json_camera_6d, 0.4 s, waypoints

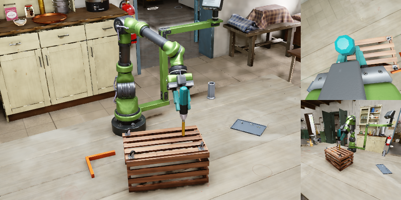R 121 27 1405, 12 98 -17, -99 10 -12, 29. Camera 981, -4 -89 -46
{"arm": {"position": [0.121, 0.027, 1.405], "rotation": [0.103, -0.183, -0.978, -0.987, 0.101, -0.123], "gripper": 0.029}}

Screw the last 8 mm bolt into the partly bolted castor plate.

{"arm": {"position": [0.172, 0.004, 1.457], "rotation": [-0.129, -0.176, -0.976, -0.991, -0.023, 0.135], "gripper": 0.000}}
